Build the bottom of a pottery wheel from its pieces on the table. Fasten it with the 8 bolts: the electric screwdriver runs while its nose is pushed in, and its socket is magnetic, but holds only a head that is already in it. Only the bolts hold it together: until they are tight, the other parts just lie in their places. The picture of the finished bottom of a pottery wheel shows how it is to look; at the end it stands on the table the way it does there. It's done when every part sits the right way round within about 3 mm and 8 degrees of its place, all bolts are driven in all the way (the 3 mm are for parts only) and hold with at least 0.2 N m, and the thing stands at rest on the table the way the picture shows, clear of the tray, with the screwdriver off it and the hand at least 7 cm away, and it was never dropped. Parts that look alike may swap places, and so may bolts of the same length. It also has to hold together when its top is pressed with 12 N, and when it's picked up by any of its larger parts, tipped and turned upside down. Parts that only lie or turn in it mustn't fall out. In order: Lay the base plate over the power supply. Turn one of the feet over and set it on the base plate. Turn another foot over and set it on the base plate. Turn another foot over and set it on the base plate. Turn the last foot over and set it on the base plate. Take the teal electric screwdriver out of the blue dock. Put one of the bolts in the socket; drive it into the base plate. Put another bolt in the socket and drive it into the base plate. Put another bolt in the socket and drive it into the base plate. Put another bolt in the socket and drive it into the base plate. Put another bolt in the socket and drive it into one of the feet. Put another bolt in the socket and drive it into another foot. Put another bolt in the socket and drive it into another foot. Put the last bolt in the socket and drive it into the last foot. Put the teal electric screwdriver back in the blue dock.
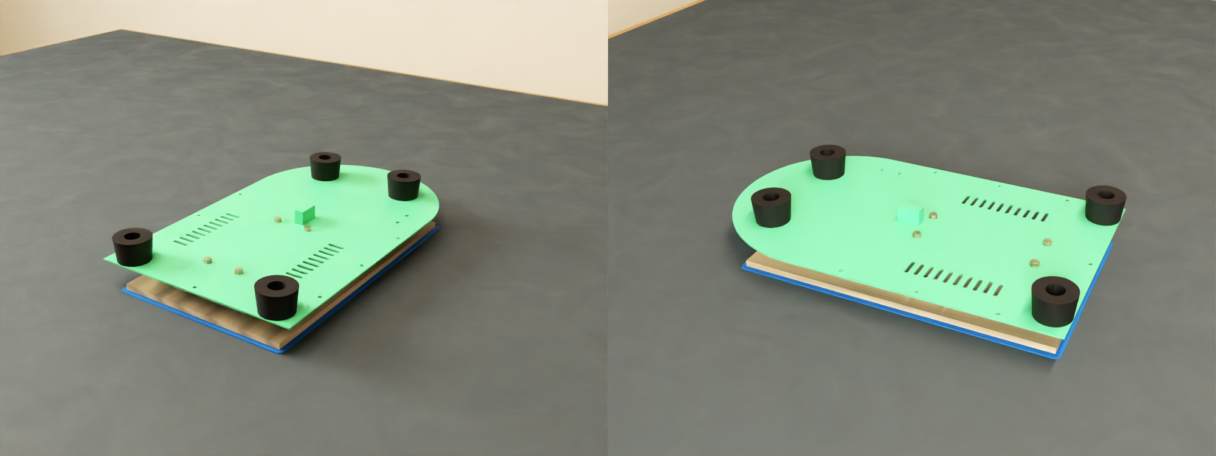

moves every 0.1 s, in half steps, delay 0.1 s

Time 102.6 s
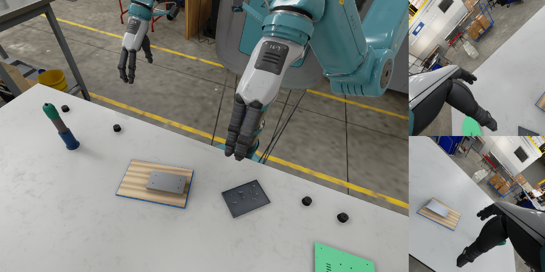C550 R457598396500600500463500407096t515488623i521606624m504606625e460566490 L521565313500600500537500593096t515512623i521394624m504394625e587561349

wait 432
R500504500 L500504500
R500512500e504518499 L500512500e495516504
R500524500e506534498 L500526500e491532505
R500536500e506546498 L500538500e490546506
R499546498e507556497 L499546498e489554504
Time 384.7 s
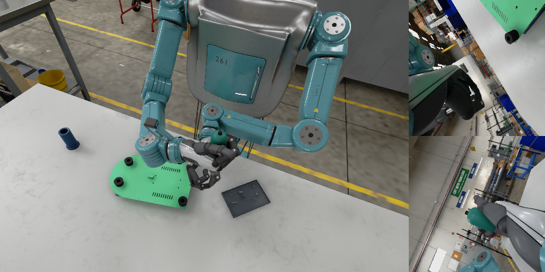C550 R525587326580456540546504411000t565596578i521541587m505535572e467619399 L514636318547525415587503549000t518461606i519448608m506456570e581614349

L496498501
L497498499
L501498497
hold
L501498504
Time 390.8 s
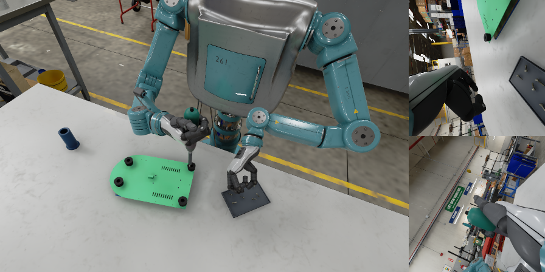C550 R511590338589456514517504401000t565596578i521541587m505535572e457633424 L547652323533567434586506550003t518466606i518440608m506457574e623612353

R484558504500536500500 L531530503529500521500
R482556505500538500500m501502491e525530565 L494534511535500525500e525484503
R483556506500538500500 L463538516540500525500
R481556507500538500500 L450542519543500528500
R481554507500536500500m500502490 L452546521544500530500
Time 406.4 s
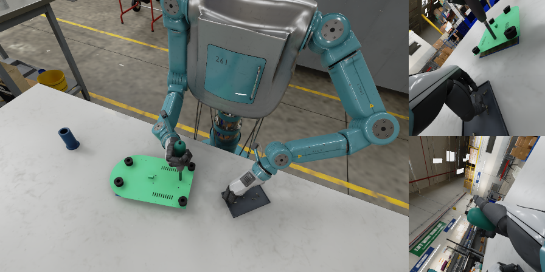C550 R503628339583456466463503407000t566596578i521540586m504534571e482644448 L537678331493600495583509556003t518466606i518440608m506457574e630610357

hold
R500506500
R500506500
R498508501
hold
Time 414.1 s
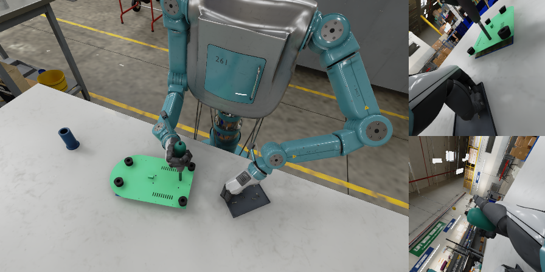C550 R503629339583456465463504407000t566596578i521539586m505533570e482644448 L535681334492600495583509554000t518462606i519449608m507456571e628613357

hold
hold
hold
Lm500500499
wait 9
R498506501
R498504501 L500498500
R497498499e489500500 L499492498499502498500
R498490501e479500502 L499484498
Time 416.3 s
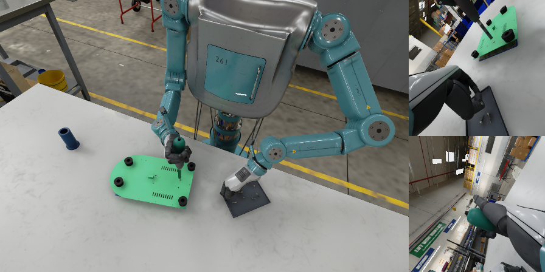C550 R503622339583455465463504407000t565596578i521539586m504532569e477644449 L534673331500599484585508553000t518462606i519449608m507456570e625612354

R516432481498490501500e447492469 L475448473454502470500
R521424471500486500500 L472448472452502469500
R524420456501484502500 L471448475452502469500
R521416449501484502500 L470450477454500469500
R517418444501484502500 L468452482454500469500e421498483
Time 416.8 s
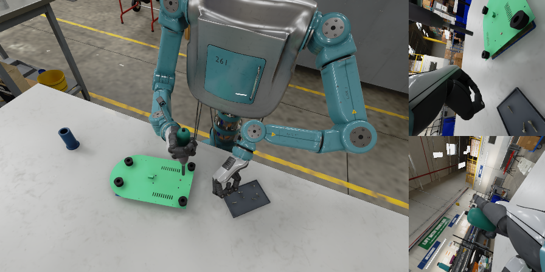C550 R508601330586455477476504403000t565596578i521539586m504532569e462639434 L527657322527577442588506548000t518462606i519449608m507456570e608614349

R515420445501484502500 L465452488452502469500
R521424449501482502500 L460452492452502469500
R536428460503480501500 L460454496454502469500
R552438478503478501500 L461456500457502472500
R563452497501476502500e500466449 L467462502464500478500
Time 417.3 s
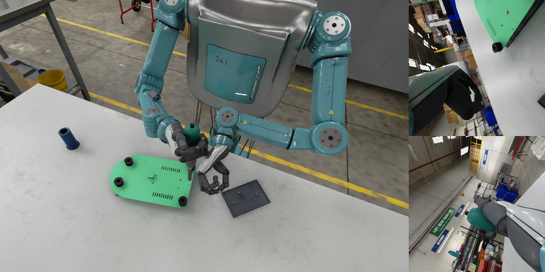C550 R515583320589455490491504400000t565596578i521539585m504532569e456627413 L519644318541541418589501545000t518462606i519449608m507456570e587613347

R570466514501476502500 L475474503475500484500
R565478520501478502500 L485484501485500489500e473490497
R550486517501484502500 L494494500
R530492510500492500500
R513498506
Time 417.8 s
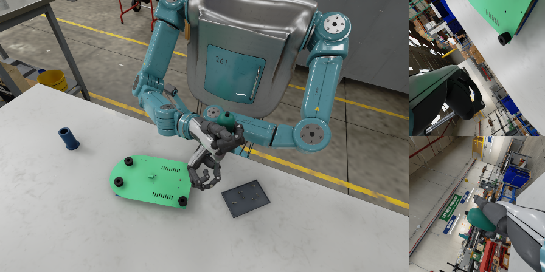C550 R530576324589455507510505401000t565596578i521539585m504532569e459623407 L514638319544521413589499545000t518462606i519449608m507456570e580611347

L500500500
R500500500499500503500
hold
R500498500
hold
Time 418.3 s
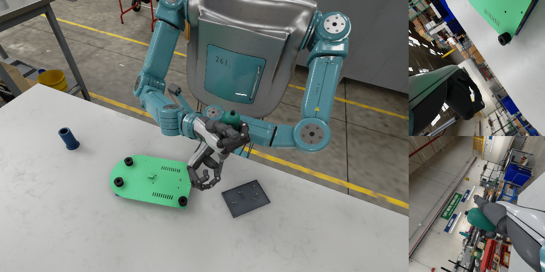C550 R531576324589455508510504401000t565596578i521539585m504532569e459624407 L514638319544522413589499545000t518462606i519449608m507456570e580611347

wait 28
R497502499500498500500 L500500500500502500500
R496508500500496500500 L500500500499504498500
R492518497501494502500 L500500500499506496500
R487524494501492502500 L501500502499508496500
R484526493500490500500 L501502502498508494500
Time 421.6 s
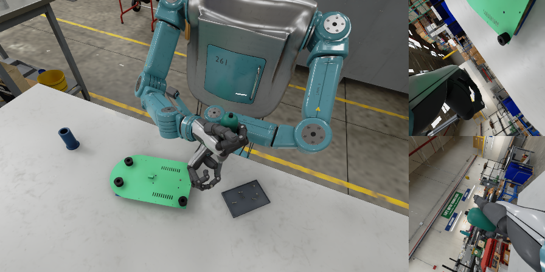C550 R529579323589455511515505401000t565596578i521539585m504532569e461625407 L514638319541520411591497541000t518462606i519449608m507456570e582611346

R487526494500488500500 L502502499500508494500
R492524495501488502500i501499489 L502500499500508496500
R497522497501490502500 L500500500499506498500
R500516500501492502500
R500510500501494502500i501499488m501503490
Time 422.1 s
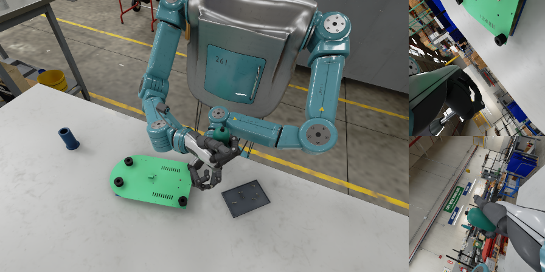C550 R527586323587455519524505403000t565596578i521539585m504532569e464624406 L514639318537519409593494536000t518462606i519449608m507456570e584610346

hold
R500500500
hold
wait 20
L500498500
L500494500499498498500
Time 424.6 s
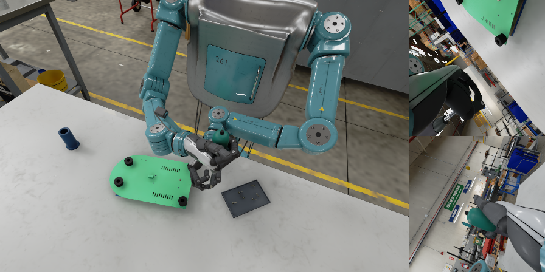C550 R527586323587455520525505403000t565596578i521538585m504532568e464624405 L514638318537519409593494536000t518462606i519449608m507456570e584610346

L500490500
L500490500500496500500
L500490500
L500492500
L500494500
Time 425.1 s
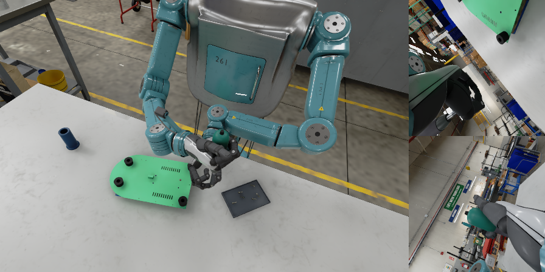C550 R527586323587455520525505403000t565596578i521538585m504532568e464624405 L514636318539518410592494538000t518462606i519449608m507456570e583609345

L500496500
hold
L500498500
L501498502
L501498502
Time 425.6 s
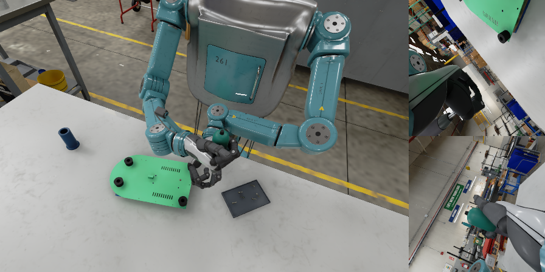C550 R527586323587455520525505403000t565596578i521538585m504532568e464624405 L514635318539518410592494538000t518462606i519449608m507456570e583609345

L498498501t500498499
L497498499
L499498498
L502498499
R503500501500500500500 L503498501
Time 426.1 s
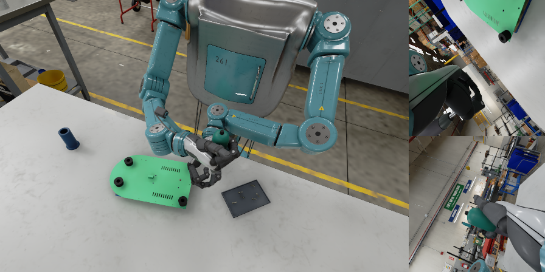C550 R527586323587455520525505403000t565596578i521538585m504532568e464624405 L514635318539518410592494538000t518462606i519449608m507456570e583609345

L501498504
R500498500
L498498501
hold
hold
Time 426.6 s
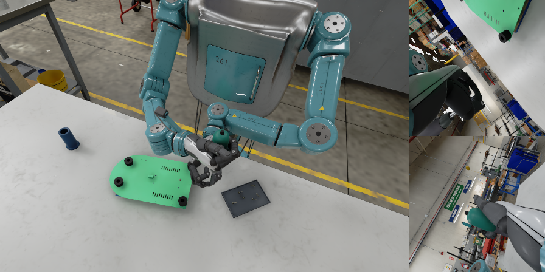C550 R527586323587455520525505403000t565596578i521538585m504532568e464624405 L514635319539518410592494538000t518462606i519449608m507456570e583609345

L500500500
L500504500
L500508500
L500510500
L500512500
L500510500
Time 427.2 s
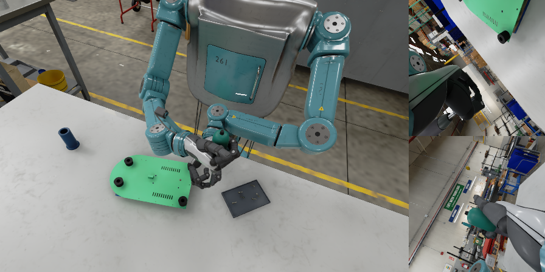C550 R527586323587455520525505403000t565596578i521538585m504532568e464624405 L514636318539518410592494538000t518462606i519449608m507456570e583610346

L500508500
Lt500499500i500502499
Li500501499
hold
hold
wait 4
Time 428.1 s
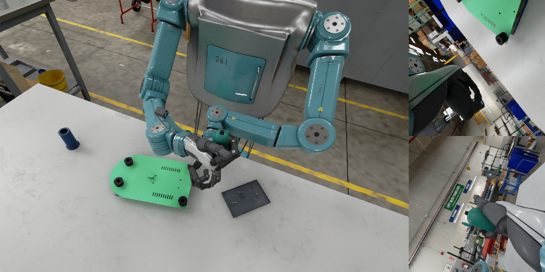C550 R527586323587455520525505403000t565596578i521538585m504532568e464624405 L514637318539518410592494538000t518461606i519450607m507457570e583610346

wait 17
L500502500t500502500i500496500m500500502
R502494499e492494497 L501504502t500505500i499492500
R502486499 L499506503t500506501i499491501m500501503
R499478503 L498506507t500504500m499500502
R495474504 L495506515m499500502
R487476509501504502500 L494506524501498502500t500499500i499500500e485504506
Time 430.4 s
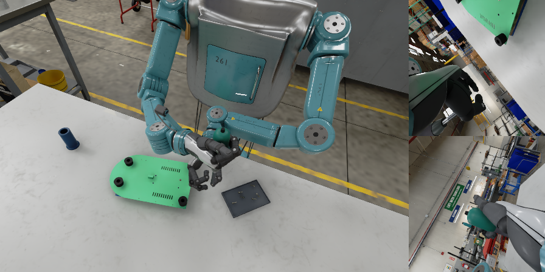C550 R527583323587455520525505403000t565596578i521538585m504532568e462623405 L513639320539518410592494538003t518466606i518440608m506457573e582611347

R472480517500508500500 L499508526503496507500t500499500i500501500
R457492527500510500500 L515510522506490517500
R446508532498512501500 L537516513512482525500
R438524534499514503500 L558522506516476535500
R436538533500516500500 L569526501518472542500
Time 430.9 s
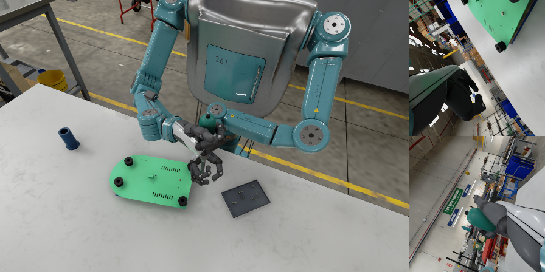C550 R517582329588455513517505402000t565596578i521538585m504532568e453627415 L518642325544530415588504547001t518465606i518441608m506457574e586616350

R432550530500520500500e478530571 L575528499520470546500
R432560528498524501500 L577532498520468546500e570520516
R431566527498528501500 L574534502520468546500
R432566528500532500500 L568532504520468546500
R432566530500534500500 L562530506521470548500
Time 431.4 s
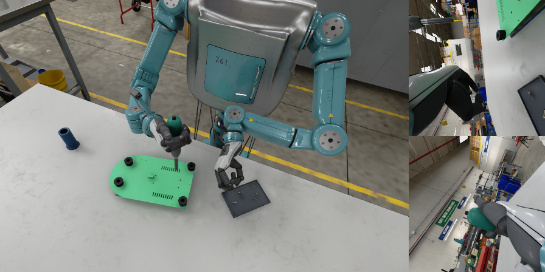C550 R497599336589455490491506401000t565596578i521538585m504532568e451636436 L539653326544567439561528574001t518465606i518441608m506457574e604622355

R434566530500534500500 L556530506521470548500
R439566526498530501500 L554532507520468546500e562504528
R450560521498526501500 L552532508520468546500
R463554516500518500500 L549532509520468546500
R480544510500510500500 L547532510520470546500
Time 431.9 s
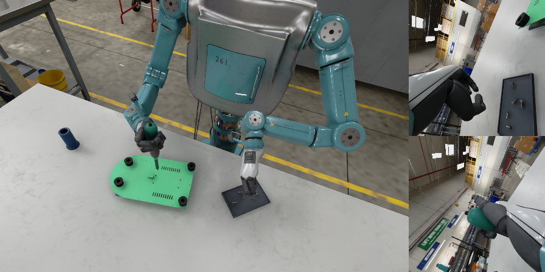C550 R482614341584455469467505406000t565596578i521538585m504532568e461641451 L552661329525589462528531591001t518465606i518441608m506457574e621623363

R491536504500506500500 L540534508520470546500
R500532500e511504502 L535536508520470546500e554488529
R502524499 L529536508518472542500
R500516500 L522538507515474539500
R497510499 L514538503513478534500
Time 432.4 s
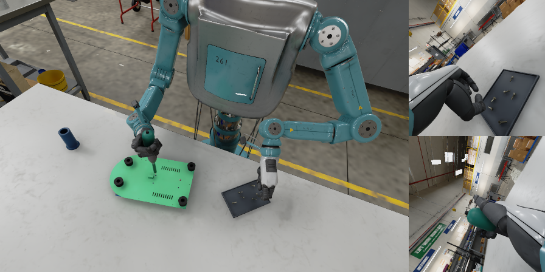C550 R481623342582455465464505407000t565596578i521538585m504532568e465642451 L560672332491598483488516598001t518465606i518441608m506457574e635621371

R500504500 L509536501511482528500
L504532500510486522500
L503524501508490514500
L502512499503494507500
hold
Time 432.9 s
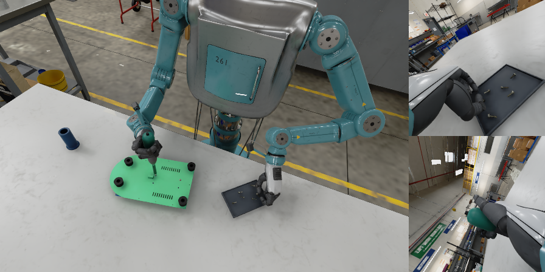C550 R480623342582455465464505407000t565596578i521538585m504532568e465642451 L561679332476596488475506597001t518465606i518441608m506457574e638621375

L500502500
hold
hold
hold
hold
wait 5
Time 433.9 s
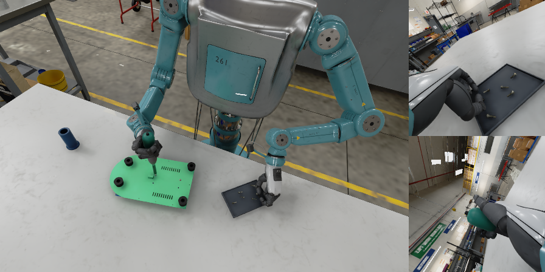C550 R480623342582455466464505407000t565596578i521538585m504532568e465642451 L561679332475596488475506597001t518465606i518441608m506457574e638621375

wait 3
R500500500
R502502499
R502502499
R502502499
R500502500
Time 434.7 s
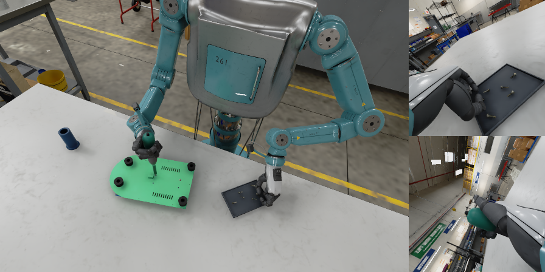C550 R481624342582455466464505407000t565596578i521538585m504532568e465642451 L561679332475596488475506597001t518465606i518441608m506457574e638621375

R497502499
hold
R501500497
R502500499
R501498502
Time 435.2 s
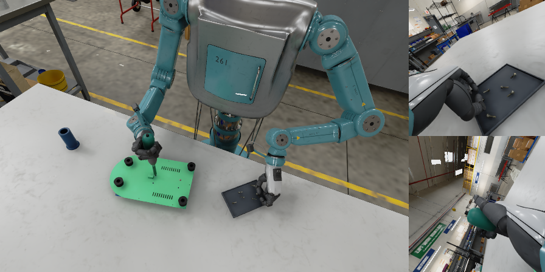C550 R480625342582455465464505407000t565596578i521538585m504532568e465642451 L561679332475596488475506597001t518465606i518441608m506457574e638621375

R499498503
R497500499
R499500498
R504500499
hold
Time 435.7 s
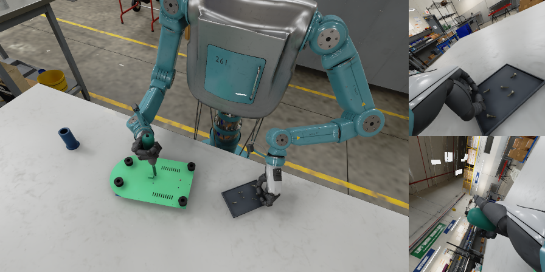C550 R480625342582455465464505407000t565596578i521538585m504532568e465643451 L561679332475596488475506597001t518465606i518441608m506457574e638621375

R501500504
R499500503
hold
hold
R501500497
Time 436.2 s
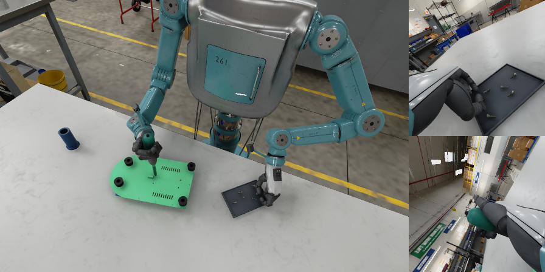C550 R480625342582455465464505407000t565596578i521538585m504532568e465643451 L561679332475596488475506597001t518465606i518441608m506457574e638621375

hold
hold
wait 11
R501500502
hold
R501500502
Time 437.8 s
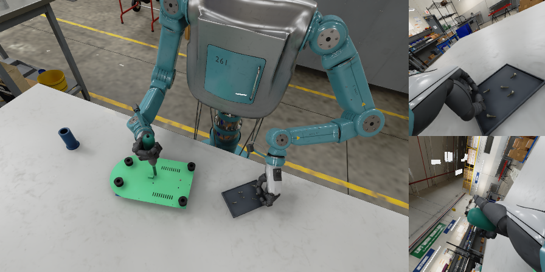C550 R480625342582455465464505407000t565596578i521538585m504532568e466643451 L561679332475596488475506597001t518465606i518441608m506457574e638621375

R501502502
R500504500
hold
R500500500
R503500501
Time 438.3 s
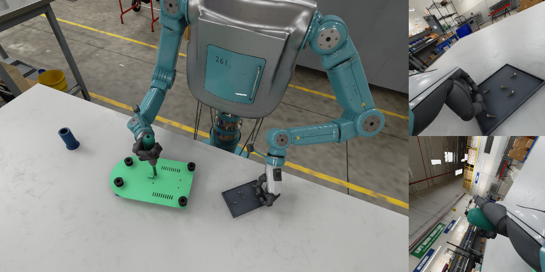C550 R481626342582455466464505407000t565596578i521538585m504532568e466643451 L561679332475596488475506597001t518465606i518441608m506457574e638621375

R501500502
R498500501
hold
R501500497
R504500499
R503500501
R499500503
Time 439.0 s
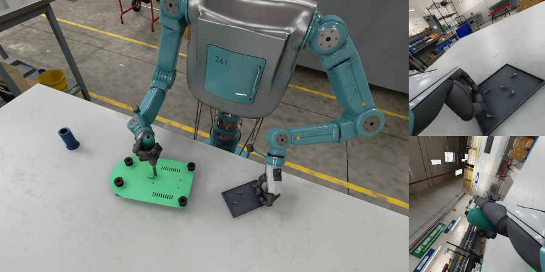C550 R481626342582455465464505407000t565596578i521538585m504532568e466643451 L561679332475596488475506597001t518465606i518441608m506457574e638621375

R497500499
R499500498
R502500499
hold
hold
R502500499
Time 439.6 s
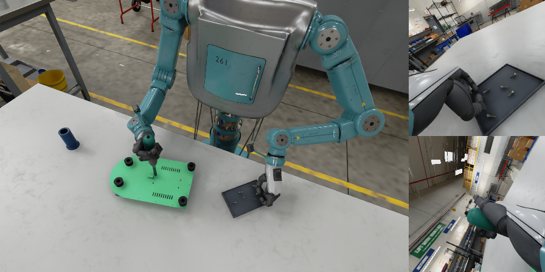C550 R481626342583455465464505407000t566596578i521538585m504532568e466643451 L561679332475596488475506597001t518465606i518441608m506457574e638621375

hold
hold
R500500500
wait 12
R500504500
R500510500
R500512500
R500510500 L500500500
R499510498
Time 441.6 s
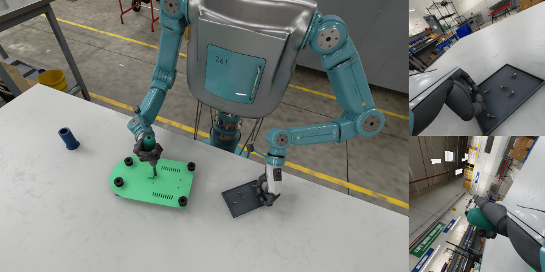C550 R481627342583456466464505407000t566596578i521538585m504532568e466643451 L561679332475596488475506597001t518465606i518441608m506457574e638621375

R499510498
hold
hold
R498508501
hold
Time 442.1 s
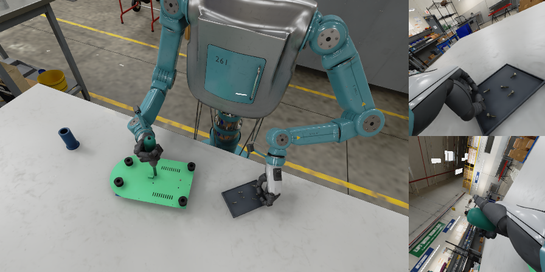C550 R481628342583456465464505407000t566596578i521538585m505532568e466643450 L561679332475596488475506597001t518465606i518441608m506457574e638621375

R498508501
hold
hold
R498508501
R498504501
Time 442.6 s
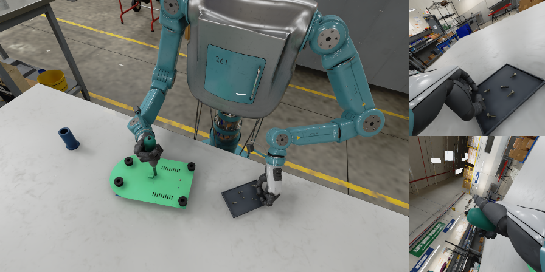C550 R481628342583456466464505407000t566596578i521538585m505532568e466643450 L561679332475596488475506597001t518465606i518441608m506457574e638621375

R498500501
R498498501
R498498501
hold
R498500501
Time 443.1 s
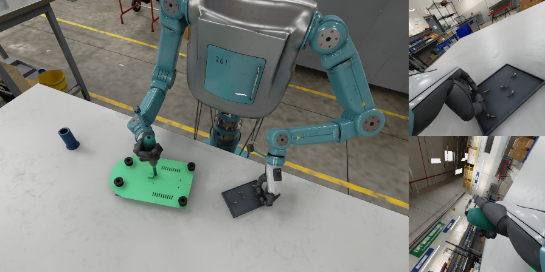C550 R481627342583456465464505407000t566596578i521538585m504532568e466643451 L561679332475596488475506597001t518465606i518441608m506457574e638621375

hold
hold
hold
hold
hold
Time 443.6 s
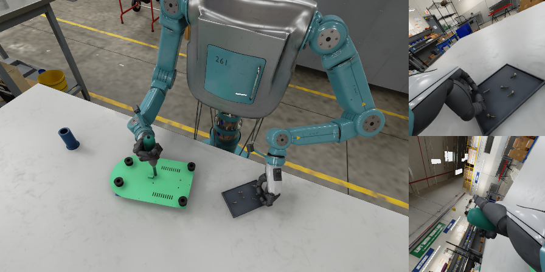C550 R481627342583455465464505407000t566596578i521538585m504532568e466643451 L561679332475596488475506597001t518465606i518441608m506457574e638621375

hold
R500502500
R500504500
R500506500
R500506500
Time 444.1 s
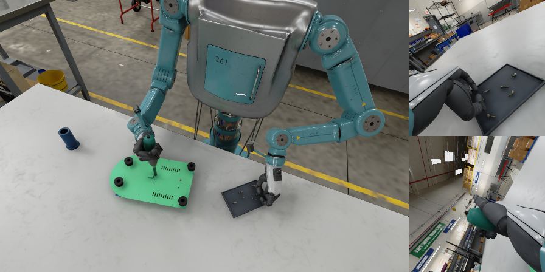C550 R481627342583456466464505407000t566596578i521538585m504532568e466643451 L561679332475596488475506597001t518465606i518441608m506457574e638621375

R500506500
hold
R498506501
hold
hold
